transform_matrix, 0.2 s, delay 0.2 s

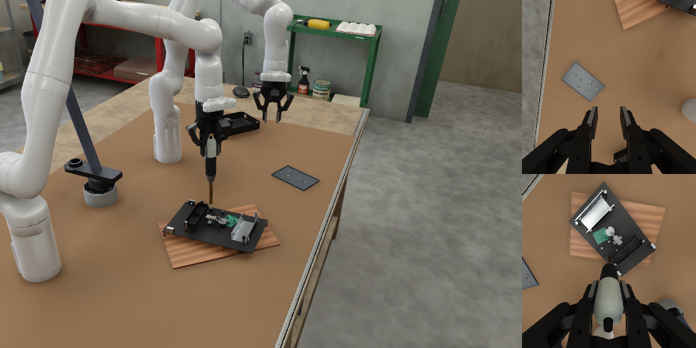R 364 41 246, 3 -1 -100, -63 -77 -1, 31. L 451 329 252, 0 0 -100, -94 -34 0, 33. Camera 830 -972 829, -25 82 -51, 94 33 6
right matrix: 0.773 -0.634 0.030 0.364 -0.634 -0.773 -0.009 0.041 0.028 -0.012 -1.000 0.246; gripper: 0.031
left matrix: 0.338 -0.941 0.002 0.451 -0.941 -0.338 0.005 0.329 -0.004 -0.003 -1.000 0.252; gripper: 0.033

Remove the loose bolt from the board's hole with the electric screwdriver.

right matrix: 0.383 -0.923 0.023 0.364 -0.923 -0.383 -0.019 0.041 0.026 -0.014 -1.000 0.247; gripper: 0.021
left matrix: 0.339 -0.941 0.003 0.451 -0.941 -0.339 0.005 0.329 -0.004 -0.004 -1.000 0.251
